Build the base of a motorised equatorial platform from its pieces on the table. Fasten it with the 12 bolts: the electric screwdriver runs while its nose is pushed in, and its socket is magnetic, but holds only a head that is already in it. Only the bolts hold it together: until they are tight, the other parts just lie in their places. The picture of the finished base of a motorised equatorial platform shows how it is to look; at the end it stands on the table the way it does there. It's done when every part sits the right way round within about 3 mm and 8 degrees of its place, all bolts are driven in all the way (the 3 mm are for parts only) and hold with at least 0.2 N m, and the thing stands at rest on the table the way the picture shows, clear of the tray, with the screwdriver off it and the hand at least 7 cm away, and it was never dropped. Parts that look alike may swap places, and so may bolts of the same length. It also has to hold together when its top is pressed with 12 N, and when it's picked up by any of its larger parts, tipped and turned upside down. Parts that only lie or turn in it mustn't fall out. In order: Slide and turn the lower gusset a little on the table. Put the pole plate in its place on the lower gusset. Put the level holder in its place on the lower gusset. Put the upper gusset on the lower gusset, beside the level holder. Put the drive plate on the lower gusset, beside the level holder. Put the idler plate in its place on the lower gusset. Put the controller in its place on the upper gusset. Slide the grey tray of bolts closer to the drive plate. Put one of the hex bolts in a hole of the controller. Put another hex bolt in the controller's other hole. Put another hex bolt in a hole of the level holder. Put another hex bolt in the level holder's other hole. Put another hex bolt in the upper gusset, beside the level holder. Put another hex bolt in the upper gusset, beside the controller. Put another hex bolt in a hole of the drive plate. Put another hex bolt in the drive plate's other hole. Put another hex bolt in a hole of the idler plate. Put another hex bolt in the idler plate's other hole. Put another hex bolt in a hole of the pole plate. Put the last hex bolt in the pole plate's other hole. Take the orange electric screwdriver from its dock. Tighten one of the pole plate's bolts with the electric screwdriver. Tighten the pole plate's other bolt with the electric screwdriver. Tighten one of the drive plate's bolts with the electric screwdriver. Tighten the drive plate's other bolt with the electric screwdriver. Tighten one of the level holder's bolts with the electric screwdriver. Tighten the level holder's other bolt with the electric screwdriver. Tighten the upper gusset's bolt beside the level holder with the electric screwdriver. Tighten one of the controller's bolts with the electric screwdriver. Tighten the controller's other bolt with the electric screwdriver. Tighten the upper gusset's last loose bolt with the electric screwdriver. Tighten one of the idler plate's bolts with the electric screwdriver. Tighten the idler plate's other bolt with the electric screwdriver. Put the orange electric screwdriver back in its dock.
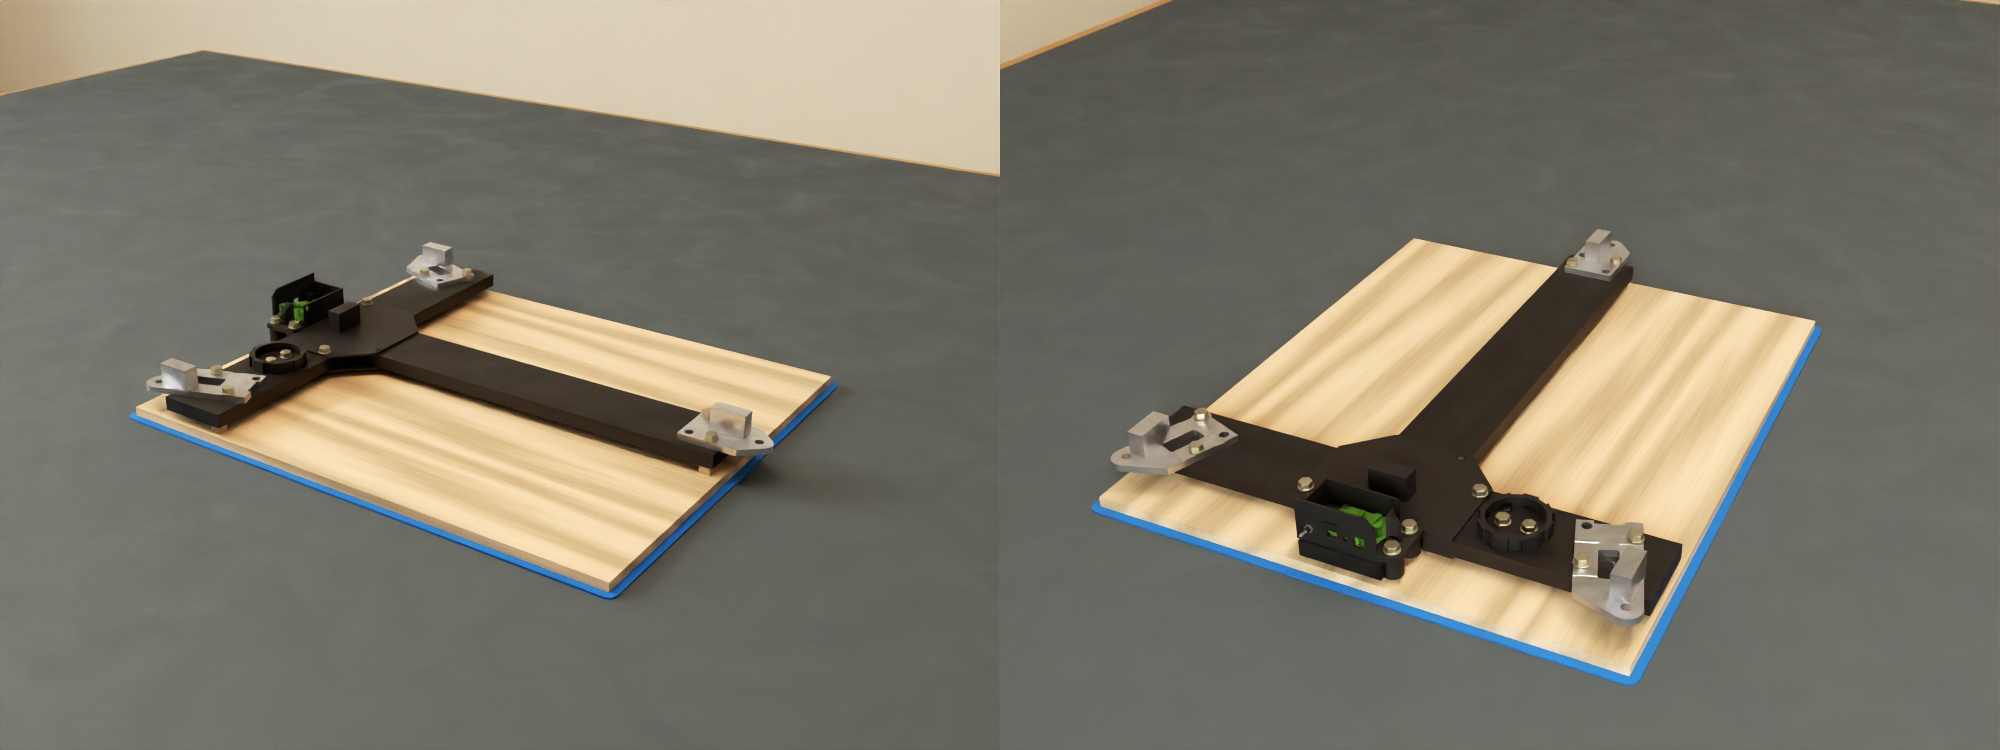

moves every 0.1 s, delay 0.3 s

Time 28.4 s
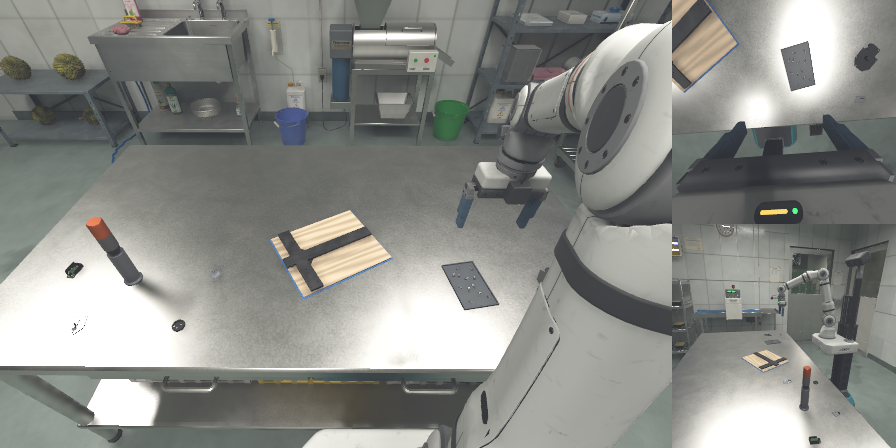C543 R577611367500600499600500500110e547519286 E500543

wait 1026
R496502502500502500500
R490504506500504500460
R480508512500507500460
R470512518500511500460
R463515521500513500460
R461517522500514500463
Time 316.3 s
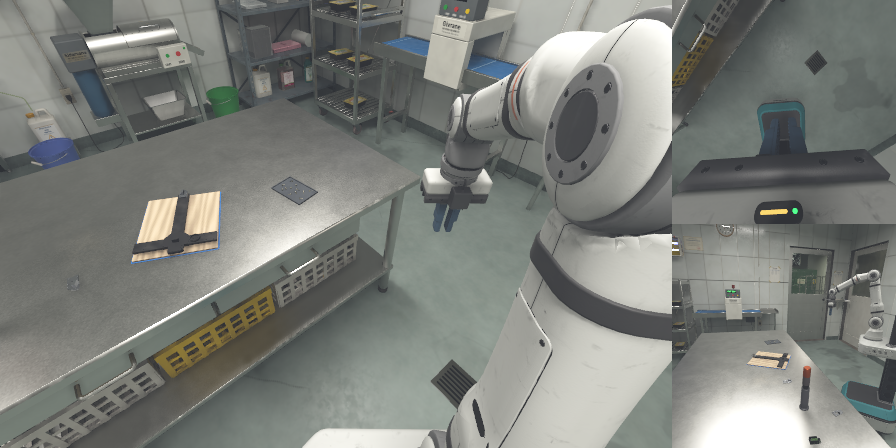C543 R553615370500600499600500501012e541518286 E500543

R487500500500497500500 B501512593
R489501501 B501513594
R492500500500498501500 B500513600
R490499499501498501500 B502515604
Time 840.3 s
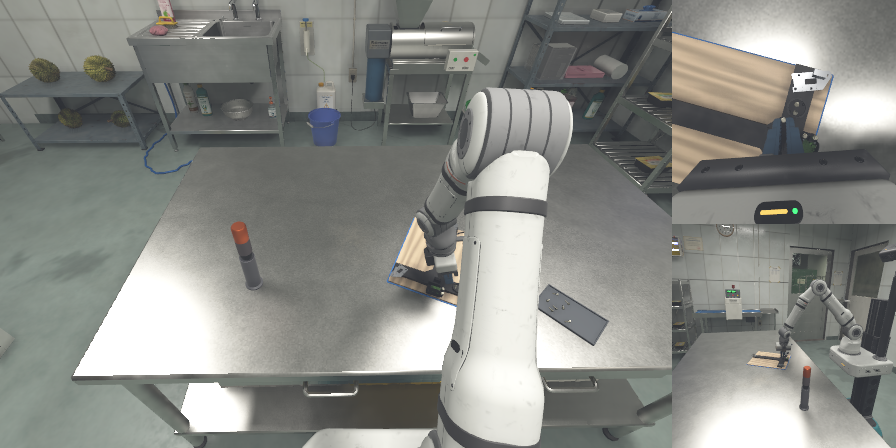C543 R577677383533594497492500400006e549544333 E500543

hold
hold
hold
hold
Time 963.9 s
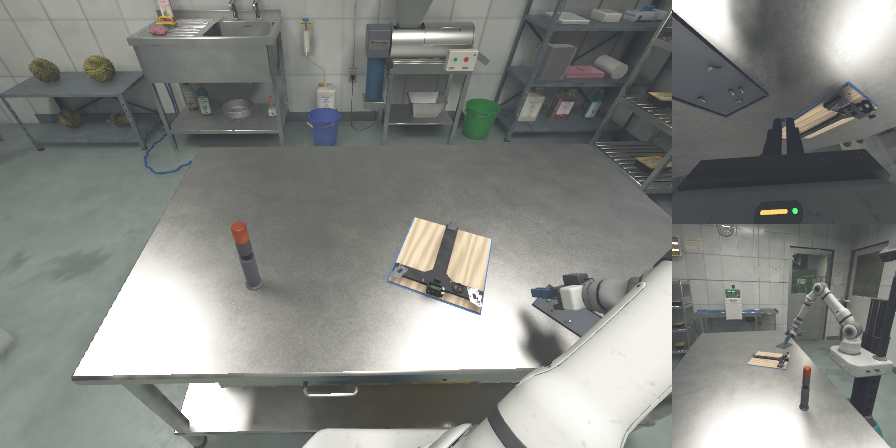C543 R623668368467576556407484467006e600548305 E500543

R482498502488488492500
R482499502488488491500
R482500502489488490500
R482500502489488490500
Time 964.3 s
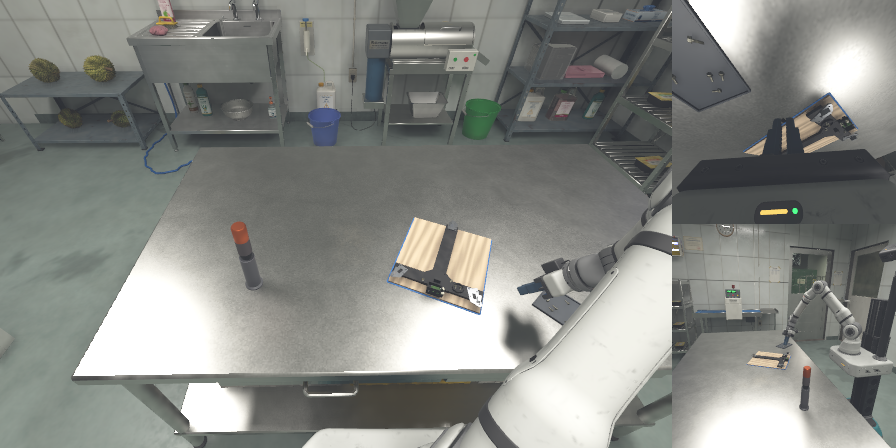C543 R615668369466588534414485452006e592544310 E500543

R482500501490488489500
R482500502490488489500
R482500501491489489500
R482501502492488488500
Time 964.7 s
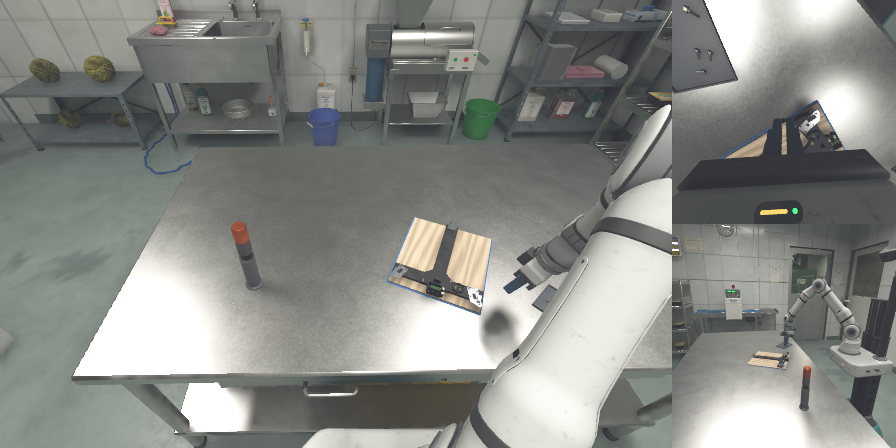C543 R607668370476596513422488439006e583542315 E500543

R482502502493488487500
R482502502494488487500
R482501502495487487500
R482501502496486488500
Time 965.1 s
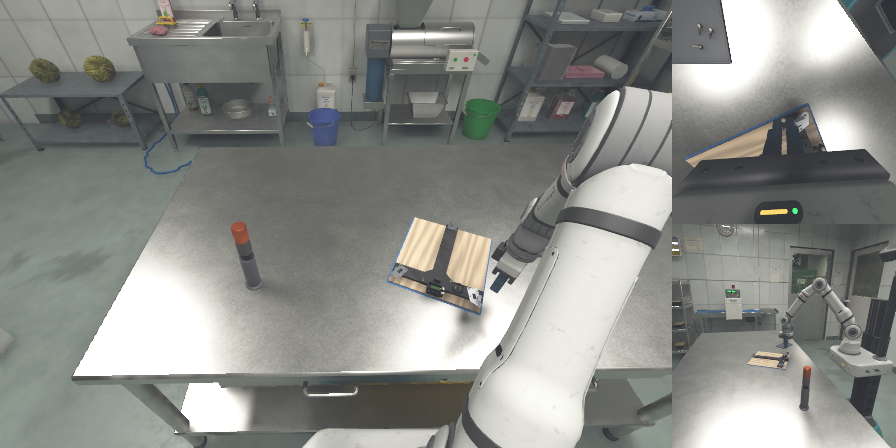C543 R599668370493600497432493427006e573540319 E500543

R482503502497487488500
R483504502497488489500
R487507500498491492500
R492511500499494495500
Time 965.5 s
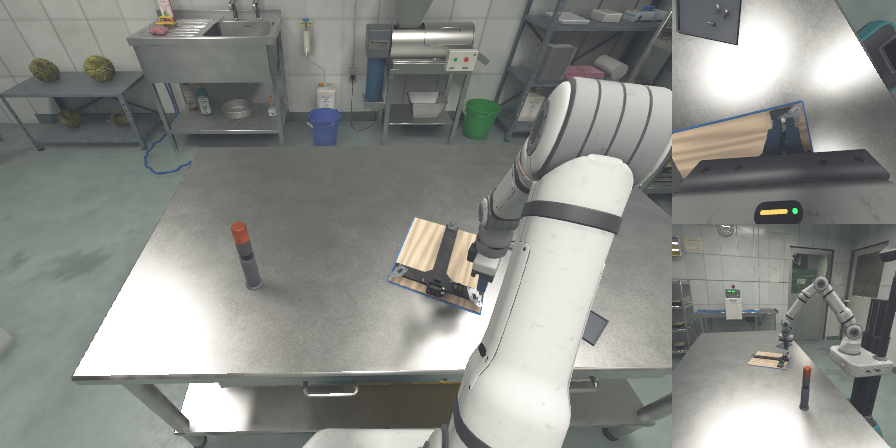C543 R591669371513599491447499415006e563538322 E500543

R496511500
R498508500
R500505500
hold
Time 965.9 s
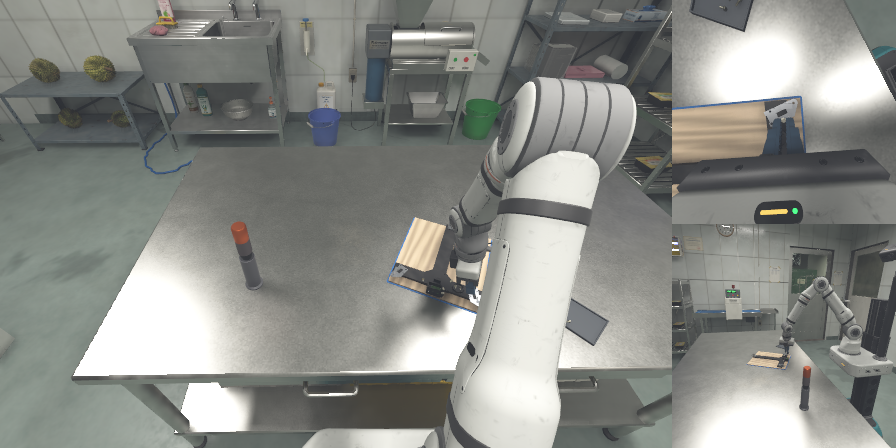C543 R586673371525596491458502409006e557539326 E500543

hold
hold
hold
hold
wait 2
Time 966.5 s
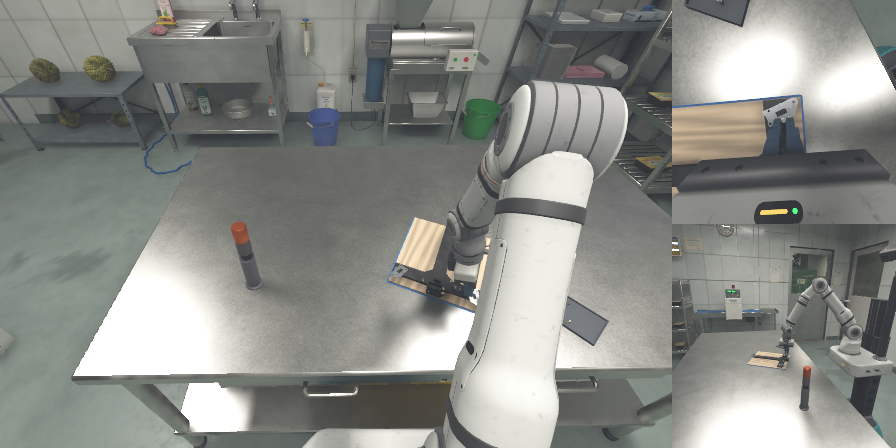C543 R586675371525596491458502409006e557541327 E500543

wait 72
R500501500
R500502500
R500502500
R500502500
R500502500
R500503500
hold
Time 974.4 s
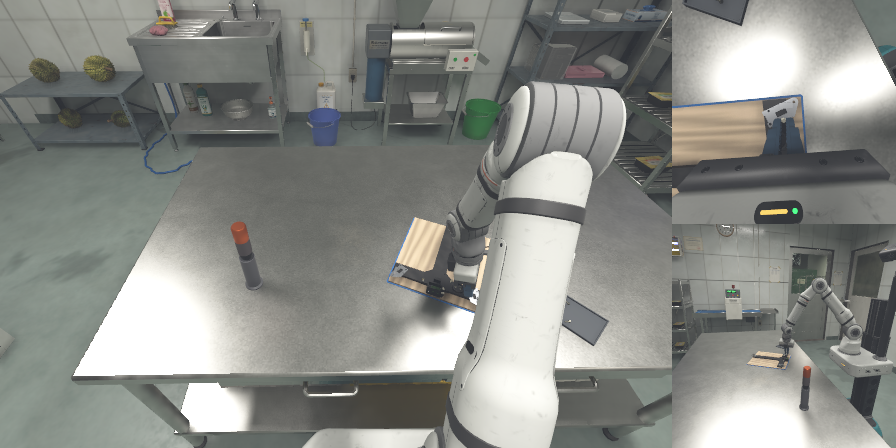C543 R586675371525596491458502409006e557541328 E500543

hold
R501500499
hold
R500500500
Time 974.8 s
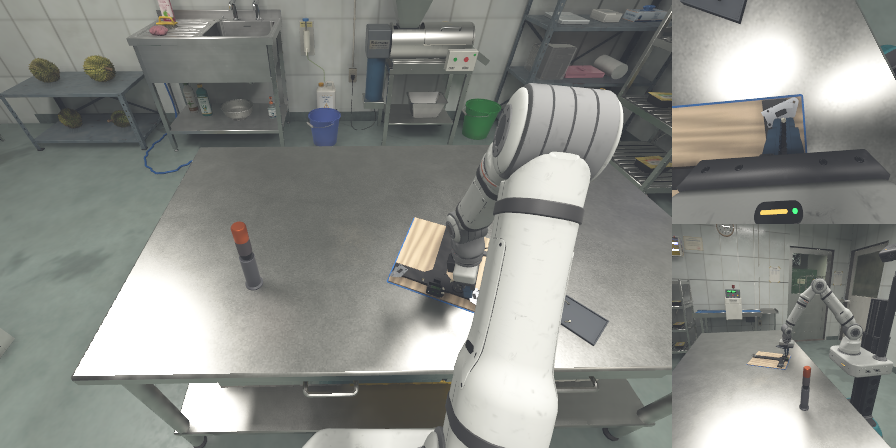C543 R586676372525596491458502409006e557542328 E500543

hold
hold
hold
hold
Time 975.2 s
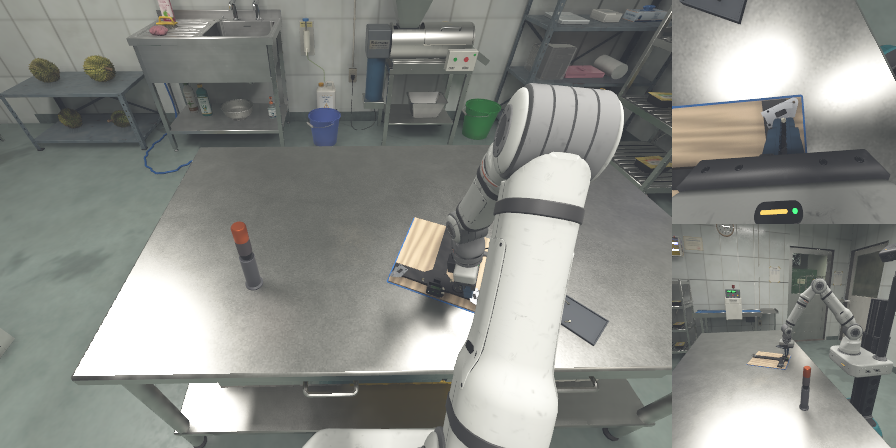C543 R586676371525596491458502409006e557542328 E500543

hold
hold
hold
hold
